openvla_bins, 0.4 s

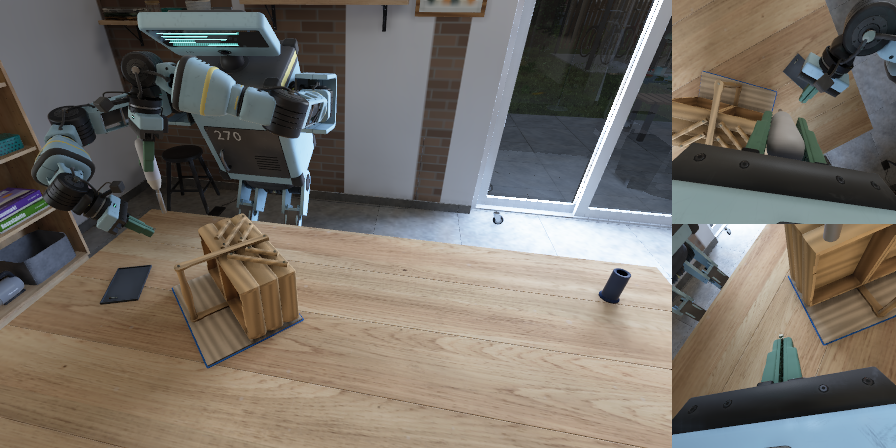R -518 20 1002, 63 47 62, 40 49 -77, 2. L -448 -143 856, -19 89 41, -60 -44 67, 33. Base. Camera 1468, 0 -84 -54

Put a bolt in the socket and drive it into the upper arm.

142 123 120 142 180 112 11 128 128 128 128 128 128 0 128 128 128
